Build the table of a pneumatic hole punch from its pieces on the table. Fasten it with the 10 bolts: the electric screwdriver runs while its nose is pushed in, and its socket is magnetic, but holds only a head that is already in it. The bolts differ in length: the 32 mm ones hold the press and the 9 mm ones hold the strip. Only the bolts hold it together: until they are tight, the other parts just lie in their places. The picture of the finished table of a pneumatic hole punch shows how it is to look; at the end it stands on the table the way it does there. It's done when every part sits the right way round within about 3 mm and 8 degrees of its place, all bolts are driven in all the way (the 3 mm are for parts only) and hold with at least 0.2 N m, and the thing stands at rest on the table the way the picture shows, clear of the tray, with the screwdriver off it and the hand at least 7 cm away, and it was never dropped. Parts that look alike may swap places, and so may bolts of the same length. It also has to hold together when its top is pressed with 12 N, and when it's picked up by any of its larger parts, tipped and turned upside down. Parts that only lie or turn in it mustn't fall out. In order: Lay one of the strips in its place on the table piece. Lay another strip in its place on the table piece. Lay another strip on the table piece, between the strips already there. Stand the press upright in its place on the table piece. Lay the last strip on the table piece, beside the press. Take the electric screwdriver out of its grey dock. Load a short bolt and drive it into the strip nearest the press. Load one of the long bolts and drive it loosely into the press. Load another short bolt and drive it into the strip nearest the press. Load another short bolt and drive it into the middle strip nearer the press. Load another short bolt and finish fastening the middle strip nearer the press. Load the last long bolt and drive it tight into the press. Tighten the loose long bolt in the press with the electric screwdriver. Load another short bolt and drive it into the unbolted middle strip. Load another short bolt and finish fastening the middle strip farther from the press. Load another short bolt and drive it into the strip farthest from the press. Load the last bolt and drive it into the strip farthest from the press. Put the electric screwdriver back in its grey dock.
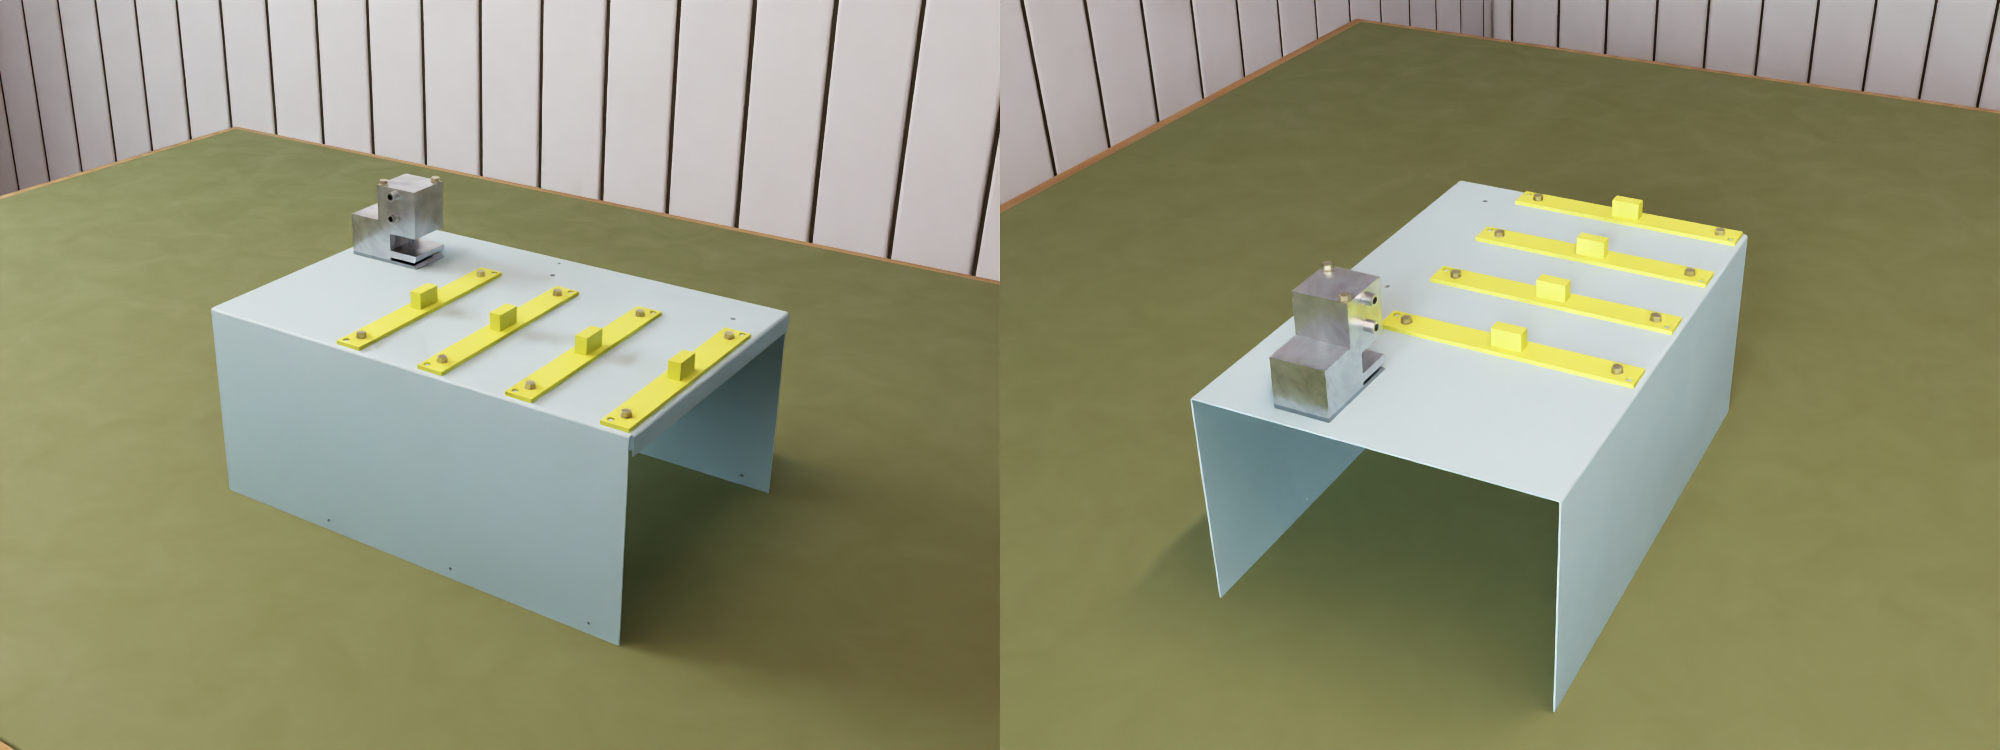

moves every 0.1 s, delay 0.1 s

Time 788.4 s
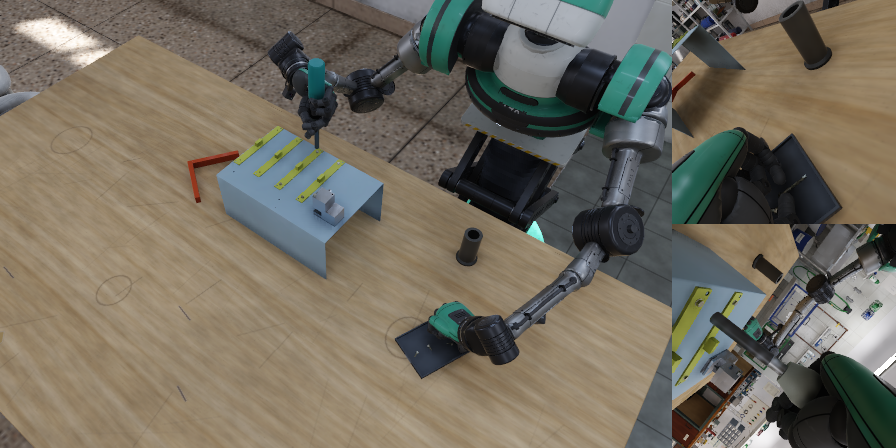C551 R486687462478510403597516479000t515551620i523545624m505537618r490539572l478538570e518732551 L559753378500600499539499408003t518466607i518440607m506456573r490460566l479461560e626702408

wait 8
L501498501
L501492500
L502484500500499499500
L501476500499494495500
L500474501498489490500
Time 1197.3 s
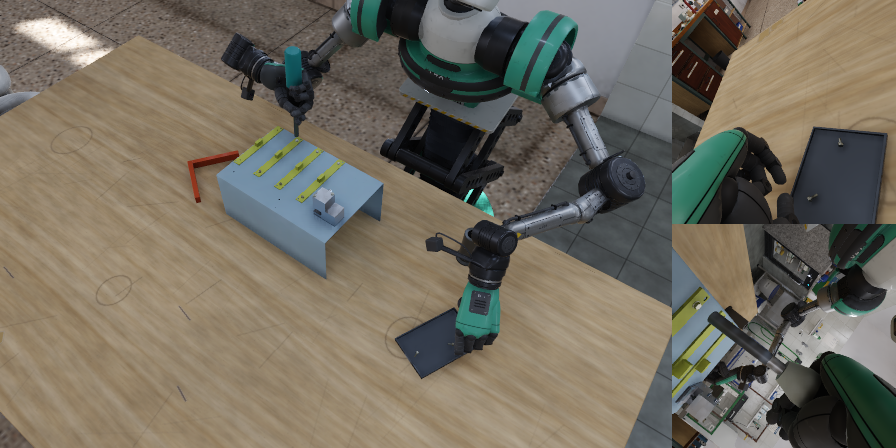C551 R481687472521510403597513522000t515552619i523543623m505536618r491539572l478537569e475729567 L558742373501600500524500597002t517466606i518440608m506457574r490460566l479461560e639705439

L498507502500499499500
L496515503500498499500
L494521504500497500500
L495520503
L498514501
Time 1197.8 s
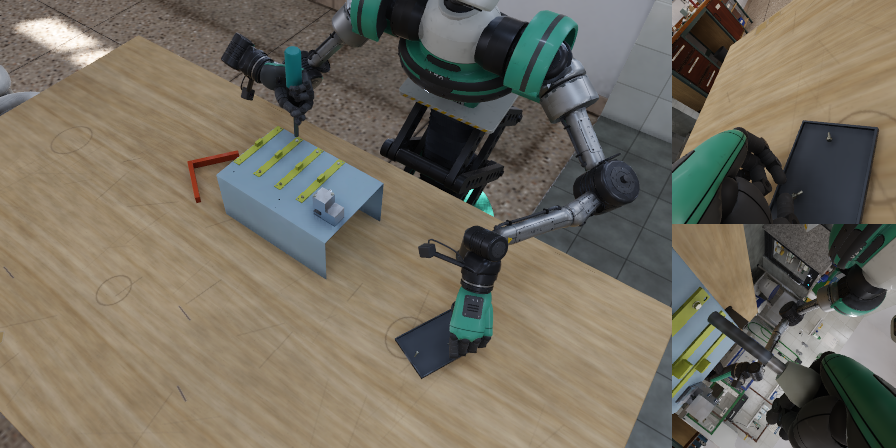C551 R481687472521510403597513522000t515552619i523543623m505536618r491539572l478537569e475729567 L556749374501600501521499598002t517466606i518440608m506457574r490460566l479461560e637708440

L500508499
L500503500
hold
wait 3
L500500500
L500501500
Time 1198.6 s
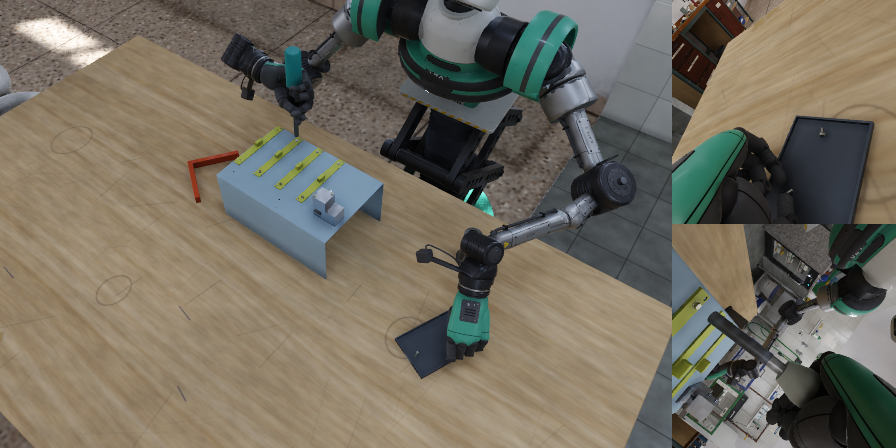C551 R481687472521510403597513522000t515552619i523543623m505536618r491539572l478537569e475729568 L556752374501600501521499598002t517466606i518440608m506457574r490460566l479461560e637709440

L500502501
L500503502
L500503502
L500503501
L501504501
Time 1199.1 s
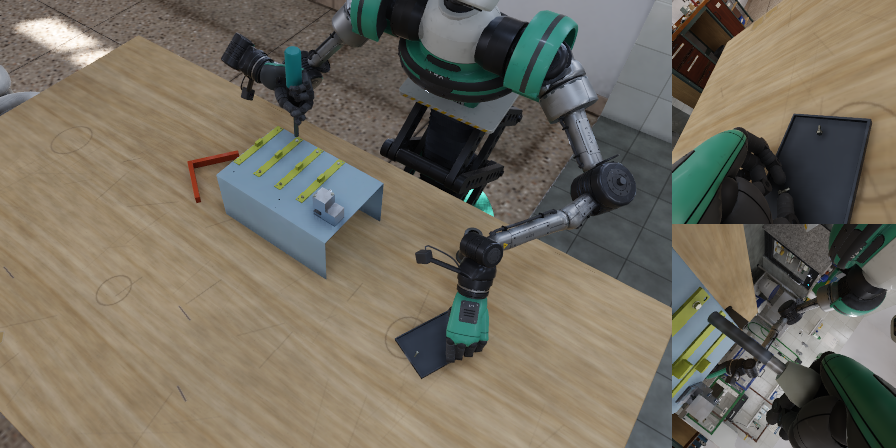C551 R481687472521510403597513522000t515552619i523543623m505536618r491539572l478537569e475729567 L556753374501600500521499598002t517466606i518440608m506457574r490460566l479461560e637710440

L501499501
hold
L500499500
hold
hold
hold
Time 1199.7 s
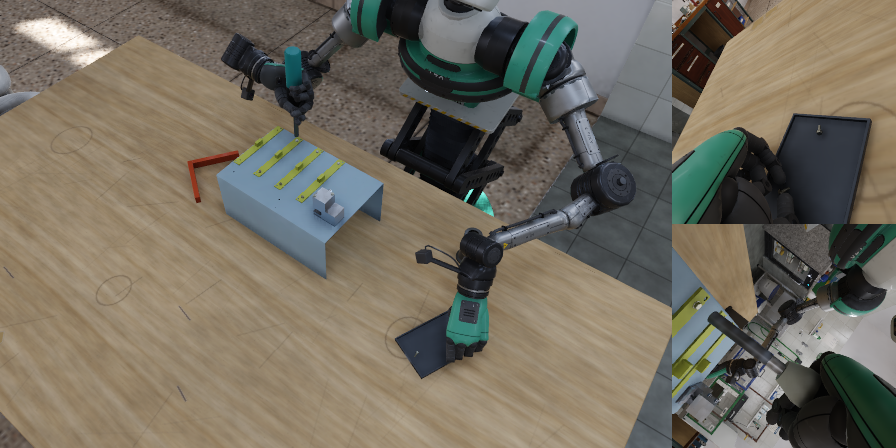C551 R481687472521510403597513522000t515552619i523543623m505536618r491539572l478537569e475729567 L556753374501600500521499598002t517466606i518440608m506457574r490460566l479461560e637710440

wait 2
L501502500
L501503500t500497500i500504500
L501503501t500495501
Li500504501
Li500504501
Lt500499500i500504501
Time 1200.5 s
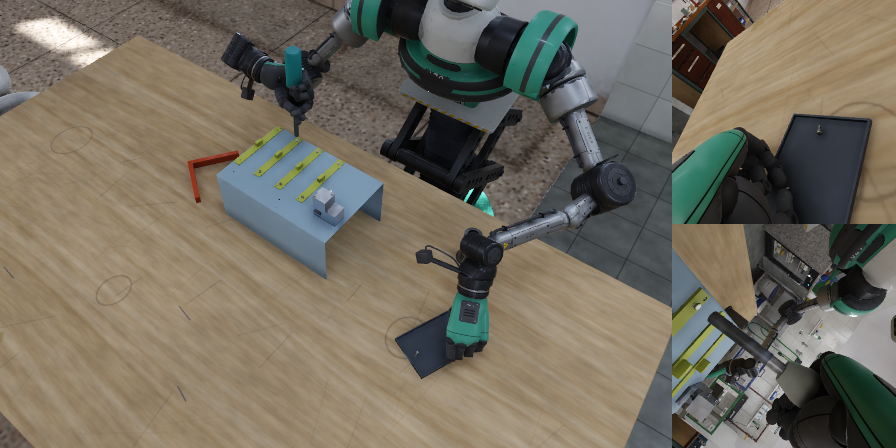C551 R481687472521510403597513522000t515552619i523543623m505536618r491539572l478537569e475729568 L556753374501600500521500598000t517461607i519444608m506457574r490460566l479461560e637710441

Lt500497500i500505500
Lt500496500
Lt500500499i500501500
Lt501498498i501503498m500500498r500500498l500500498
Lt501497497i501504497m500500497r500500497l501500497
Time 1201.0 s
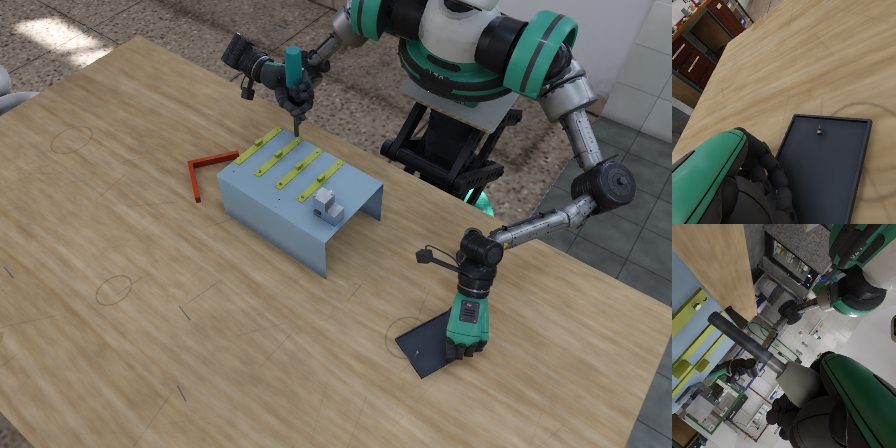C551 R481687472521510403597513522000t515552619i523543623m505536618r491539572l478537569e475729568 L556753374501600500521500598000t517460607i519447608m506457574r490460566l479461560e637710441

Lm500500497
L500503501m500500497r500500497l501499497
Lm500500497r500500497
Lm500500497l500500498
Lm500500497r500500497l500500498
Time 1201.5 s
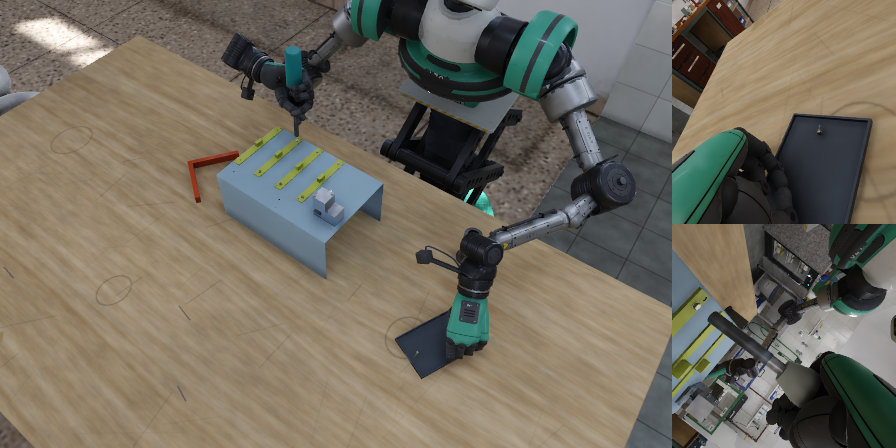C551 R481687472521510403597513522000t515552619i523543623m505536618r491539572l478537569e475729567 L556753374501600500521500598000t518460606i519447607m506457569r490460561l479460555e637710441

Lm500500497l500500498
Lm500500497r500499497l500499498
Ri491478485
Lm500499498l500499499
Lr500499499l500499499
hold
Lr499499499
Lr499499499
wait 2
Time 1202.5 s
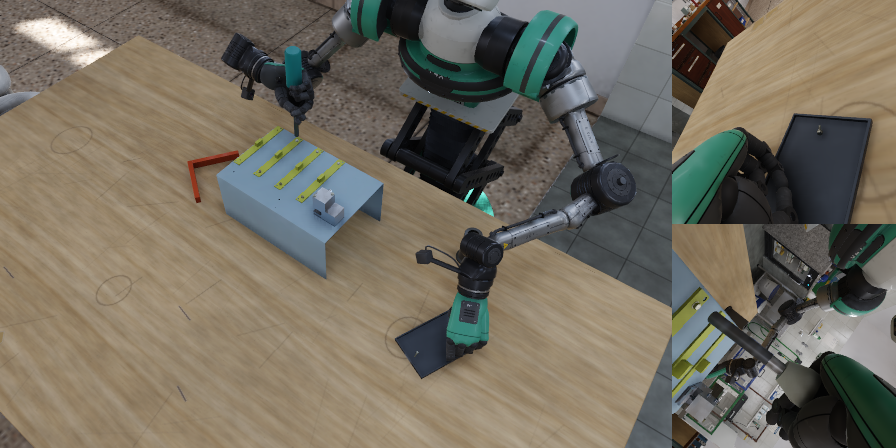C551 R481687472521510403597513522000t515552619i523543623m505536618r491539572l478537569e475729567 L556753374501600500521500598000t518460606i519447607m506456564r490458557l478459552e637710441

hold
hold
Lt500497499
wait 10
L500501501
L500498501t500498499
L500494500i501503499m500500501r500500501l500500501
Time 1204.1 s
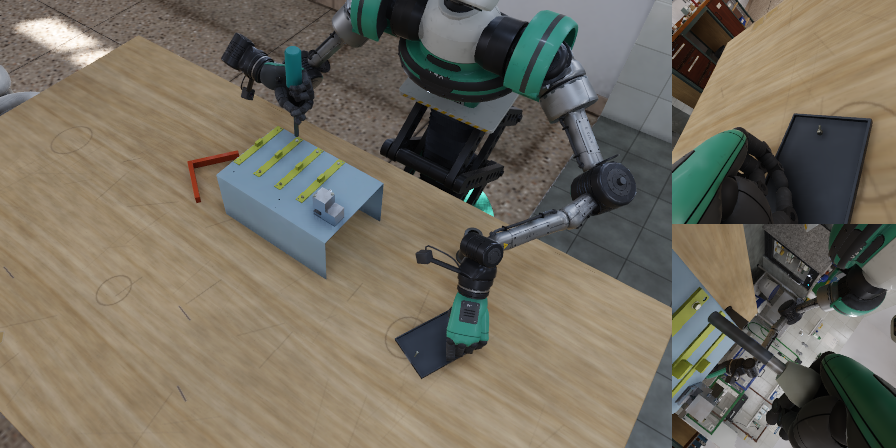C551 R481687472521510403597513522000t515552619i523543623m505536618r491539572l478537569e475729567 L556753374501600500521500598000t518460606i519447607m506456564r490458557l478459552e637710441

L501490500
L501490500i500503499
Lm500500501r500500501l501501501
L500498500
Lt500498499m500500501r500500501
